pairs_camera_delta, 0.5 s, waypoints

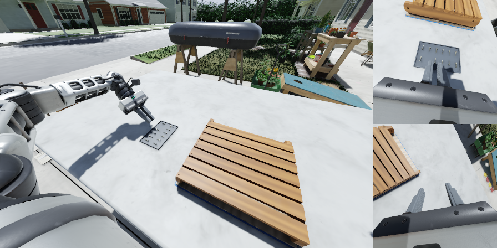R 428 -63 204, 3 21 98, 66 -74 14, 52. L -156 -21 544, 66 74 13, -50 57 -65, 11. Base. Head 28 40. Camera 385, 0 -76 -64

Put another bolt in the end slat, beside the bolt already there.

R: position x=+0 y=+0 z=+0 | L: position x=-3 y=+14 z=+9 rotation rx=-2.0 ry=+0.6 rz=-1.5 | head pan=-0.1 tilt=+0.0
